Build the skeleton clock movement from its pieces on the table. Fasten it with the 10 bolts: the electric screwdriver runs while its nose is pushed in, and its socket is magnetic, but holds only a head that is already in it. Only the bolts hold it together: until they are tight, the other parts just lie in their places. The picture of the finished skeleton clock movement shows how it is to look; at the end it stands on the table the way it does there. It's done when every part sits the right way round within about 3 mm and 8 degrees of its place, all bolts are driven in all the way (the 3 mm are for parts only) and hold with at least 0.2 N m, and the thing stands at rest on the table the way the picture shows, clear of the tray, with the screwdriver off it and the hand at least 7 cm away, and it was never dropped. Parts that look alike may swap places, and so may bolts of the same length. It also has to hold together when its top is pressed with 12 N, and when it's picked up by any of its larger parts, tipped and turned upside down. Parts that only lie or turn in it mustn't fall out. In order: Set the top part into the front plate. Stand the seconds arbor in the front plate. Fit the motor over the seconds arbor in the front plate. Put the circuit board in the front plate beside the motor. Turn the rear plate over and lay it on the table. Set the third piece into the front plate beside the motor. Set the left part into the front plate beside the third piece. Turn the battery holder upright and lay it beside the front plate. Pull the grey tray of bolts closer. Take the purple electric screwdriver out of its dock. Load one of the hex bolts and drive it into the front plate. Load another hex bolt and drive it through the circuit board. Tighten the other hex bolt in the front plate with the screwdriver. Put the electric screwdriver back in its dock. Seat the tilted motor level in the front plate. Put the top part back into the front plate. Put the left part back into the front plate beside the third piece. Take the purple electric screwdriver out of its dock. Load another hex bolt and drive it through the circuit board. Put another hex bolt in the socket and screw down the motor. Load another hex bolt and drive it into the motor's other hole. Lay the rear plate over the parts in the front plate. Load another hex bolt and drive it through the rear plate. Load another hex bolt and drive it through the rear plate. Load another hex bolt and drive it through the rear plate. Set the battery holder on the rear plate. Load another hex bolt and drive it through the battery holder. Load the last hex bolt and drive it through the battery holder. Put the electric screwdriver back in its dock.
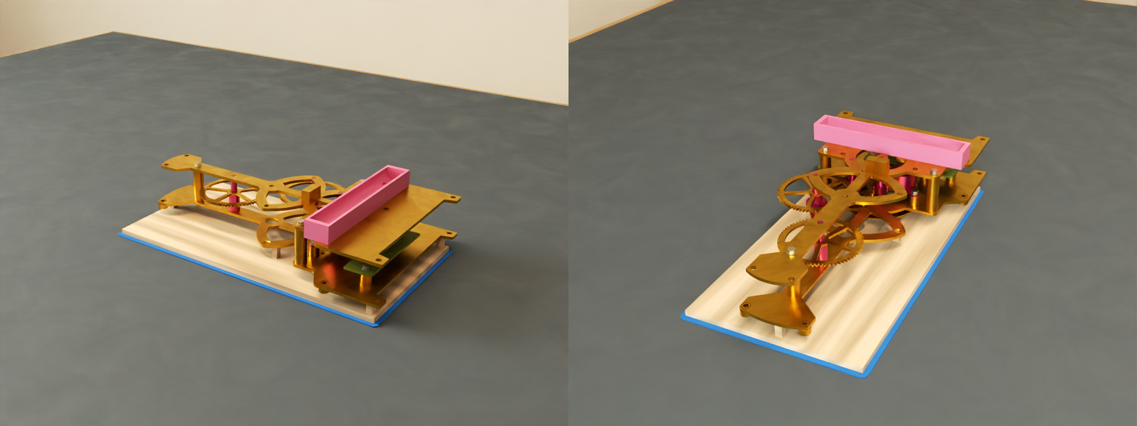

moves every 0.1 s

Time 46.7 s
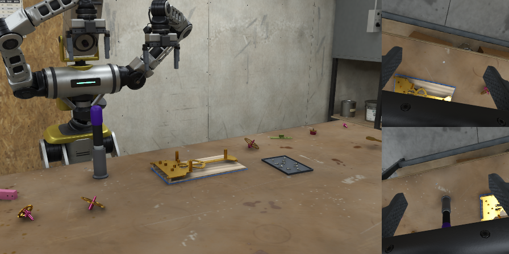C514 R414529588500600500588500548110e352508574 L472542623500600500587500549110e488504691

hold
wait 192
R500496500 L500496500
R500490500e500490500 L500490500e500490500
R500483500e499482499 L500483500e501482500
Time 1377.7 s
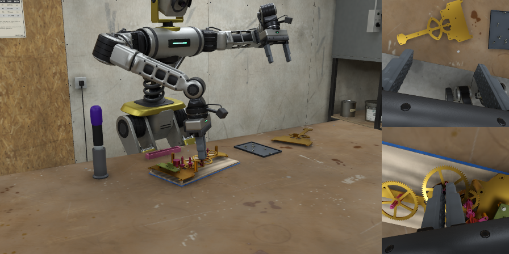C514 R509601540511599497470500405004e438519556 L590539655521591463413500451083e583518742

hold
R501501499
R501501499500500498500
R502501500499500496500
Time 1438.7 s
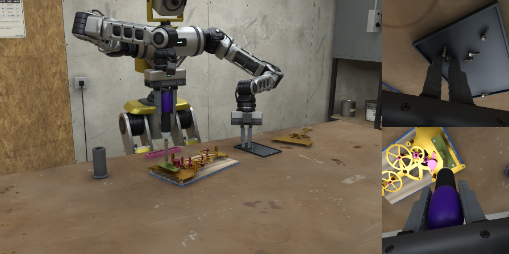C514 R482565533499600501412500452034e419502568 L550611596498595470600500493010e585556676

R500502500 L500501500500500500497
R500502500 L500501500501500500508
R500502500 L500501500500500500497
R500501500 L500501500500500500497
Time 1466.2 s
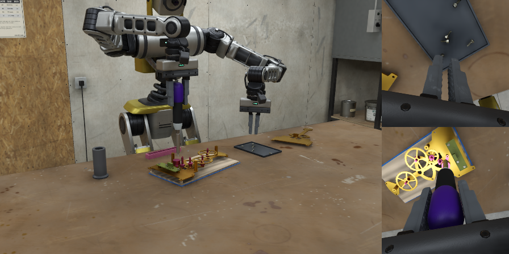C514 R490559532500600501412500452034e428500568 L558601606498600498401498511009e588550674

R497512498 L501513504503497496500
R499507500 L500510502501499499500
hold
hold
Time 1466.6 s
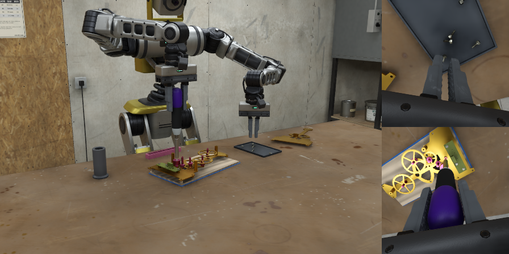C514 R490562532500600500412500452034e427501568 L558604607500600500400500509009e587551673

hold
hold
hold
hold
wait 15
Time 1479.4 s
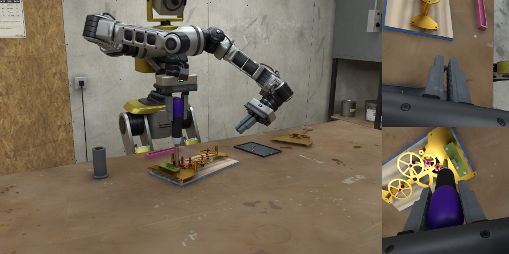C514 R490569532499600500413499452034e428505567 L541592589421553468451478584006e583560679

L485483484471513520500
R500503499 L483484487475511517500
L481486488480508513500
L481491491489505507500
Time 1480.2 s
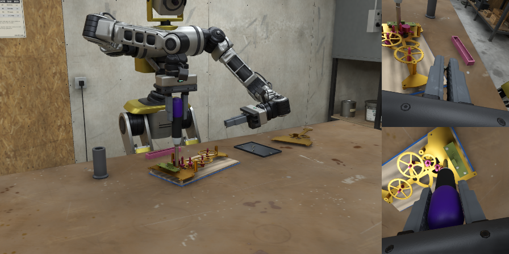C514 R490569532499600500412499452034e428504567 L530585582407521469468500595006e572570671

R501504500
hold
hold
R500504500
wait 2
R500505499
hold
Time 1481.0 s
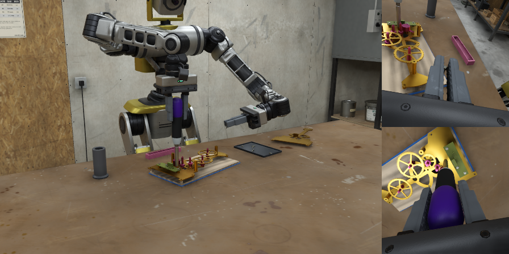C514 R490569532499600500412499452034e428504567 L530585582407521469468500595006e572570671

hold
R500504500
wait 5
R500502500
R500499499
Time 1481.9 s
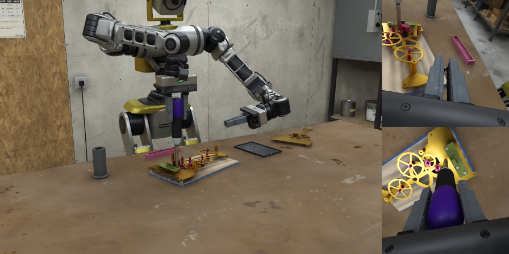C514 R490569532499600500412500452034e428504567 L530585582407521469468500595006e572570671

R500497500
R501496500
R501495500
R500493500
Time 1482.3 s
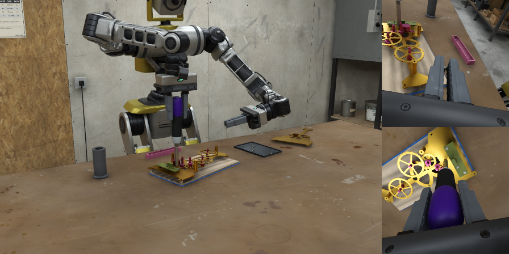C514 R490568532499600501412500452034e428504567 L530585582407521469468500595006e572570671

R500491500
R500492500
hold
hold
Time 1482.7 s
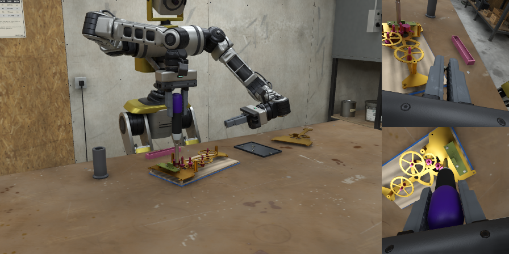C514 R490566532500600500412500452034e427503567 L530585582407521469468500595006e572569671

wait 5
R500497500
R500488500
R501478500
R501474500
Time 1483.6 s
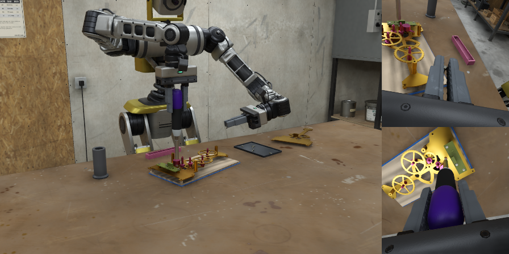C514 R490561532500600500412500452034e428501568 L530585582407521469468500595006e572570671

R500476500
R500481500
R500486500
R499492500
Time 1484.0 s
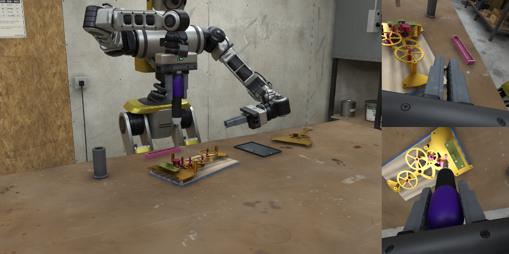C514 R490553532500600501412500452034e428498568 L530585582407521469468500595006e572570671

hold
hold
hold
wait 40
R501498501
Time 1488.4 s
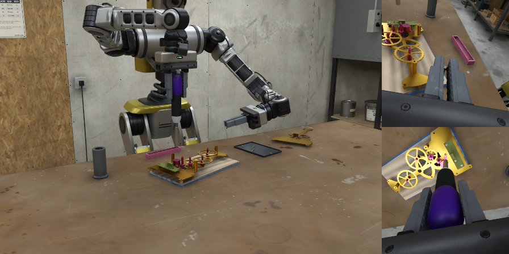C514 R490552532500600500412500452034e428497569 L530585582407521469468500595006e572570671

R507493508
R515485517
R521478526
R525474531
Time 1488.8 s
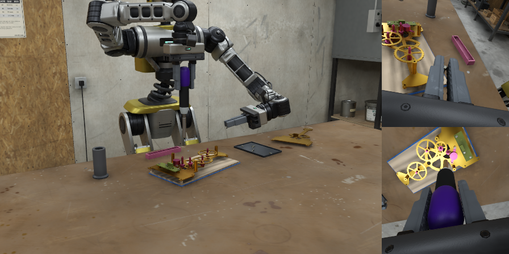C514 R497546540500600500412500452034e430494570 L530585582407521469468500595006e572570671

R527472534
R529473536e519482511
R531478538
R533484539
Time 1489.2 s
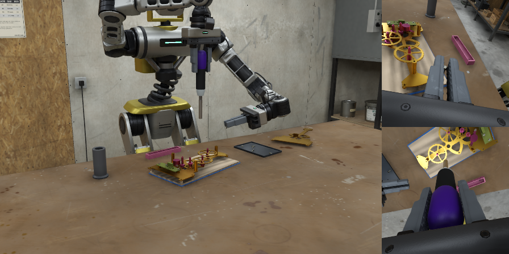C514 R510536556500600500412500452034e439487574 L530585582407521469468500595006e572570671

R533492539500500499500
R533500538
R532506537
R531510536500500500500
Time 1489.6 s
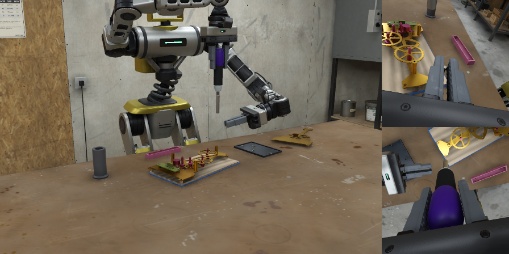C514 R524536573500600500412500452034e450486578 L530585582407521469468500595006e572570671

R526514531
R519516524
R510517513
R504515505
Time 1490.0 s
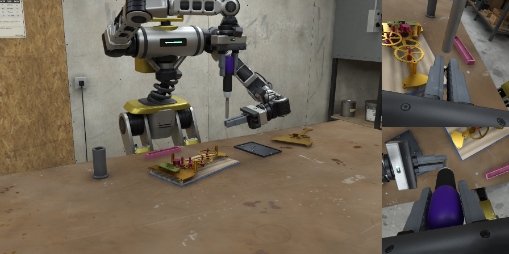C514 R531544581500600500412500452034e458488581 L530585582407521469468500595006e572570671

R501510502
hold
hold
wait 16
R500498500
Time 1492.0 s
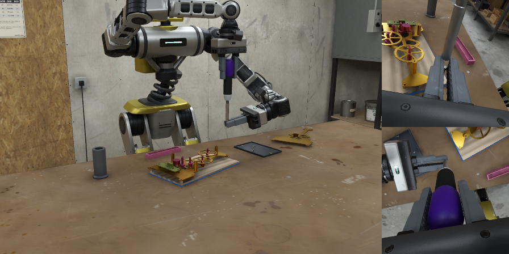C514 R531545582500600500412500452034e459489580 L530585582407521469468500595006e572570671

R500491500
R500485500
R500484501
R500488501
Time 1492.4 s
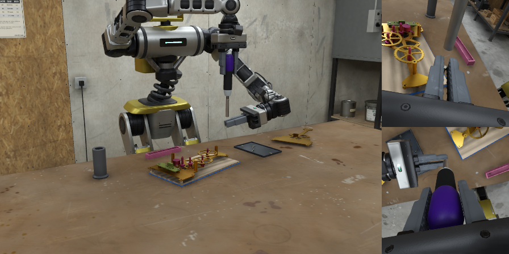C514 R531541582500600500412500452034e459487581 L530585582407521469468500595006e572570671

hold
hold
hold
hold
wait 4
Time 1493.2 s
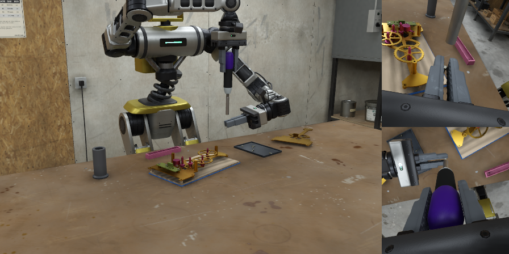C514 R531540582500600500412500452034e459487581 L530585582407521469468500595006e572570671

L510499503503499499500
L523499507507497498500
L524502507514494495500
L517507506521492492500
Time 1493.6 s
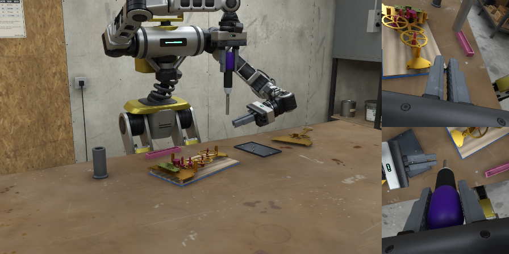C514 R531540582500600500412500452034e459487581 L538586585411531467462487591006e576567674

L512510505525491490500
L513511504525490490500
L514510505525489490500
L514510506525489490500
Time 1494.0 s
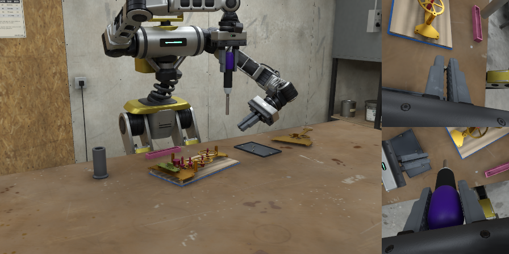C514 R531540582500600500412500452034e459487581 L543590587421553470447465577006e582560675

L513510505523487490500
L513509505522484489500
L514508505521483488500
L514508505520482488500
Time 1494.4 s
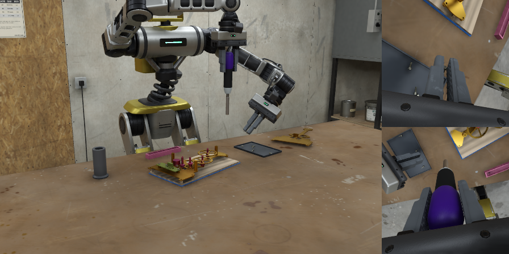C514 R531540582500600500412500452034e459487581 L549594589440576476423454544006e586554674

L514509505519482488500
L514509506519481488500
L514509506517480488500
L514509506515479487500
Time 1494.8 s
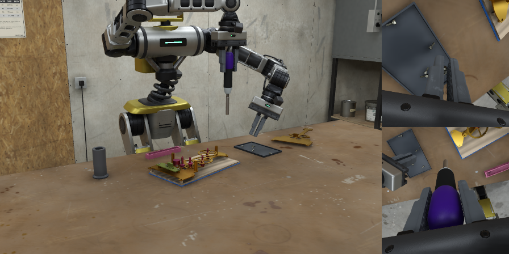C514 R531540582500600500412500452034e459487581 L556598591461591484408462508006e587549672

L515508506513478486500
L515507505512478485500
L515507505511478485500
L514507506510478486500
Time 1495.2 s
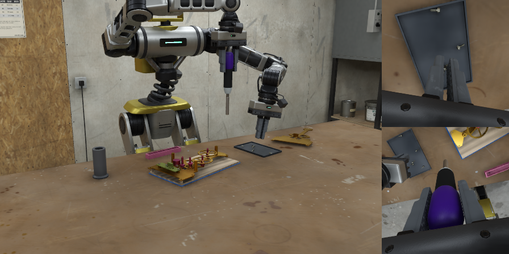C514 R531540582500600500412500452034e459487581 L562602594486599492405484471006e587547669

L512510506509480488500
L510512504507484489500
L506515503505490493500
L502517501
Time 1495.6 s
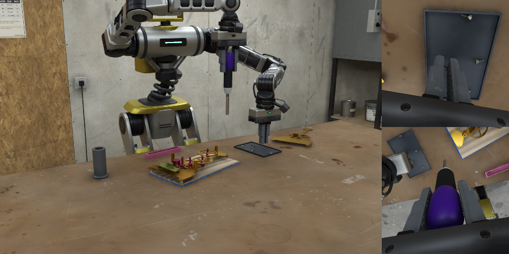C514 R531540582500600500412500452034e459487581 L566608595500600500412500452006e586547665

L501513501
hold
hold
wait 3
L499502500
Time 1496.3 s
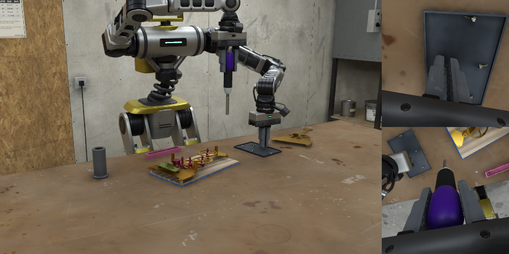C514 R531540582500600500412500452034e459487581 L566610596500600500412500452006e585549665

L500504500
L500504500
hold
hold
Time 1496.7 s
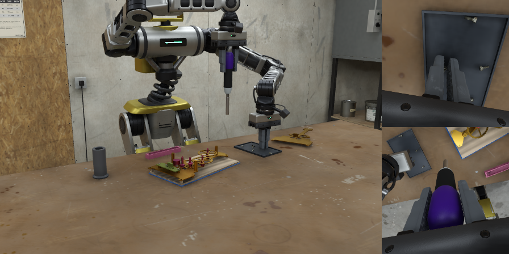C514 R531540582500600500412500452034e459487581 L566611596500600500412500452006e585549665

hold
hold
L500499500500500500506
hold
hold
L500500500
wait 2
L500499500
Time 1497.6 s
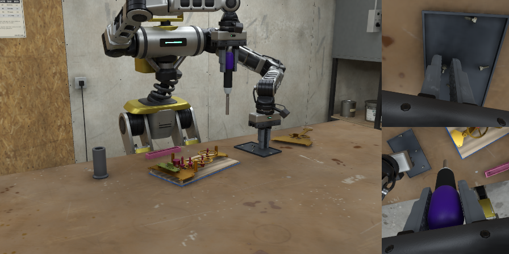C514 R531540582500600500412500452034e459487581 L566611595500600500412500452012e585549665

L500491500
L500481500
L500479500
L501483500
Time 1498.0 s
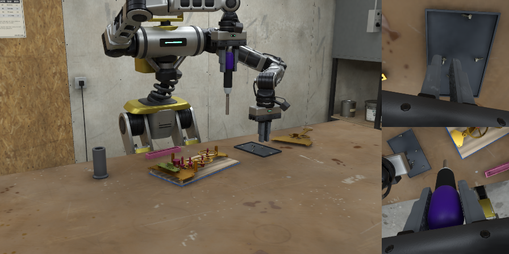C514 R531540582500600500412500452034e459487581 L566604595500600500412499452012e586547665

L501491501
L500497501
hold
hold
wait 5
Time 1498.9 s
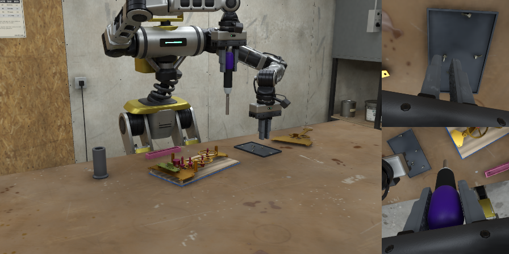C514 R531540582500600500412500452034e459487581 L566602596500600500412500452012e586546665

R495495499500499500500 L499499499500503500540
R486489496 L497497499500510500540
R473488493500498500500e473489493 L496496499500516499540
R460493489500496500500 L495496498500520499540
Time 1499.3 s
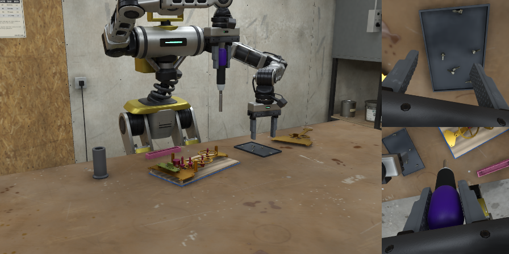C514 R523536579500600500414500450034e453484580 L565601595500600500405500468085e586545664

R452498487500495500500 L494496497500522500534
R450499486500495500500 L494495497500523500500
R450499485500496501500 L495495498500523500500
R449500485500495501500 L495495498500523500500
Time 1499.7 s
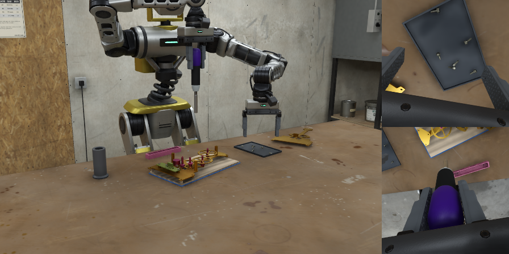C514 R501536573500600499417500444034e431484574 L562599594500600500400500502104e586543662

R449501485501495501500 L495495498500524500500
R450500485501495500500 L494494498500524500500
R451500486500495500500e453508505 L494495498500523500500
R451501487500496500500 L495496498500522500500
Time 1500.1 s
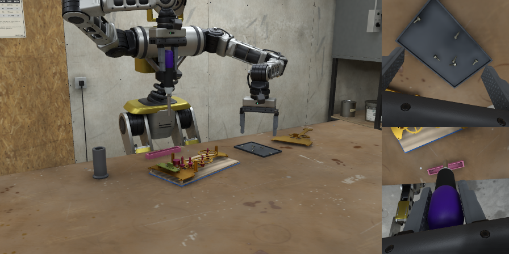C514 R479537567501600500422500438034e410488574 L560597593500600500407500537104e586542661

R452501487500496501500 L495496498500522500500
R453500487500496501500 L495495498500521500500
R457499488500496500500 L496496499500519500500
R463498489500496500500 L496497499500516500500
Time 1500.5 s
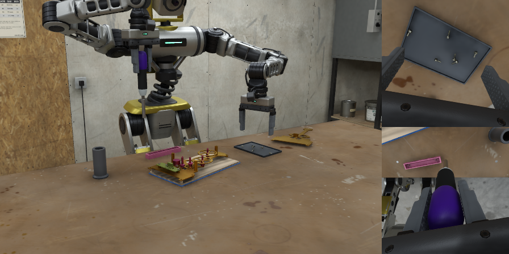C514 R460537561501600500426500433034e392494578 L558595592500600500422501563104e586540659

R471498491500497501500 L497498499500512500500
R480499493500498501500 L498498499500509500500
R488499496 L499499500500506500500
hold
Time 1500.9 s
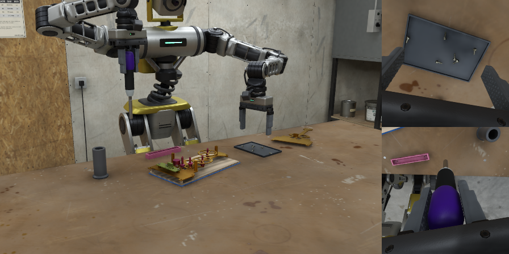C514 R452537558500600500427500431034e385498581 L557595592501600500431501572104e585540659

L500500500
hold
hold
R500499500
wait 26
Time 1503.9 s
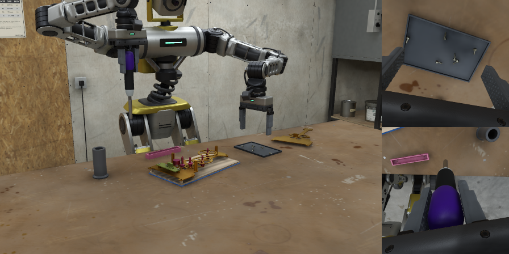C514 R452537558500600500427500431034e385498581 L557595592500600500431501572104e585540659

L501500501500496500460
L502501503500486500460
L503503505500477500460
L504504506500470500460
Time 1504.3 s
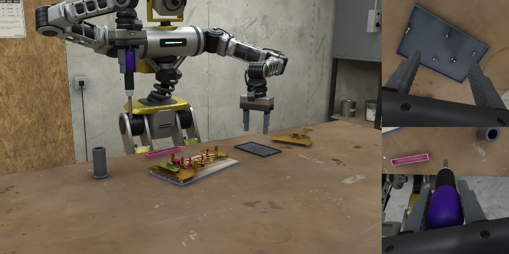C514 R452537558500600500427500431034e385498581 L558595593500600500415501553063e586540660

L505504506500466500460
L506504507500465500462
L506504507500465500500
L505504507500465500500
